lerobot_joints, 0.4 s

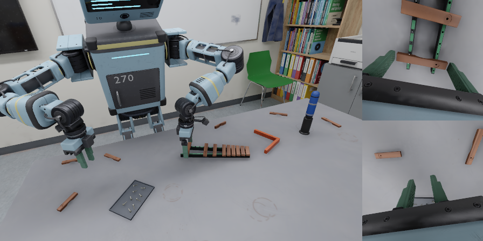R joints 92 52 -82 111 76 -88 -1, 450 -249 123, 0 -1 -100, -87 50 0, 32. L joints 107 36 -118 111 73 -63 140, 412 165 34, 1 1 -100, 87 -50 1, 110. Torso joints 449. Base. Camera 1097 -61 585, -84 25 -49, 32 95 -7
{"right_j1.pos": 91.8, "right_j2.pos": 51.9, "right_j3.pos": -81.8, "right_j4.pos": 111.1, "right_j5.pos": 76.0, "right_j6.pos": -87.5, "right_j7.pos": -1.4, "right_grip.pos": 29, "left_j1.pos": 106.8, "left_j2.pos": 35.8, "left_j3.pos": -117.9, "left_j4.pos": 111.0, "left_j5.pos": 73.1, "left_j6.pos": -63.2, "left_j7.pos": 140.3, "left_grip.pos": 100, "t1.pos": 448.7, "forward.pos": 0.0, "left.pos": 0.0, "turn_left.pos": 0.0}

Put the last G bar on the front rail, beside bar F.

{"right_j1.pos": 91.8, "right_j2.pos": 51.9, "right_j3.pos": -81.8, "right_j4.pos": 111.1, "right_j5.pos": 76.0, "right_j6.pos": -87.5, "right_j7.pos": -1.4, "right_grip.pos": 29, "left_j1.pos": 111.0, "left_j2.pos": 40.0, "left_j3.pos": -115.8, "left_j4.pos": 113.9, "left_j5.pos": 77.3, "left_j6.pos": -66.4, "left_j7.pos": 136.8, "left_grip.pos": 100, "t1.pos": 448.7, "forward.pos": 0.0, "left.pos": 0.0, "turn_left.pos": 0.0}
